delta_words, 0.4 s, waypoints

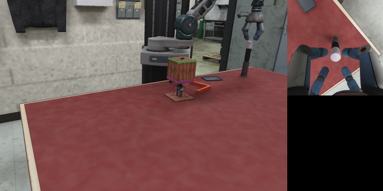R 719 145 1507, 1 100 0, 86 0 50, 56, tips 0 -38 158, 37 0 157, 0 38 158, -37 0 157. Base. Camera 1169, 1 36 93, 100 -2 0

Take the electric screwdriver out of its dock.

R left 3 down 121 tipaway 1 close 1t500500500i500500500m500500499r500500500 B500500500
